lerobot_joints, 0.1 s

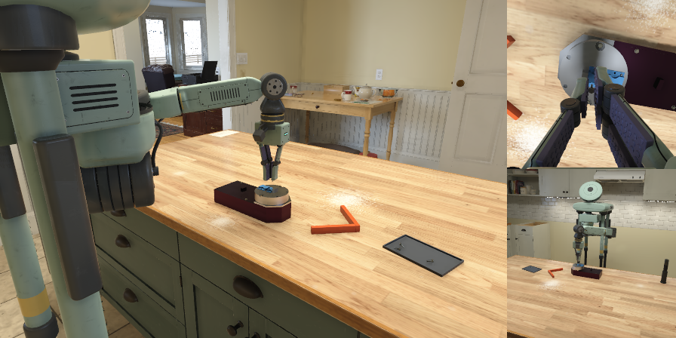R joints -62 96 81 102 82 98 128, 715 93 892, 0 0 -100, -20 98 0, 6. Torso joints 621. Base. Camera 0 -513 1222, 69 65 -32, 69 -73 -1
{"j1.pos": -62.1, "j2.pos": 96.3, "j3.pos": 80.8, "j4.pos": 101.9, "j5.pos": 81.7, "j6.pos": 97.8, "j7.pos": 127.7, "grip.pos": 5, "t1.pos": 621.2, "forward.pos": 0.0, "left.pos": 0.0, "turn_left.pos": 0.0}

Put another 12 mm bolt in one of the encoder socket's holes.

{"j1.pos": -63.0, "j2.pos": 95.5, "j3.pos": 80.2, "j4.pos": 103.3, "j5.pos": 82.3, "j6.pos": 98.4, "j7.pos": 143.3, "grip.pos": 0, "t1.pos": 620.6, "forward.pos": 0.0, "left.pos": 0.3, "turn_left.pos": 0.0}
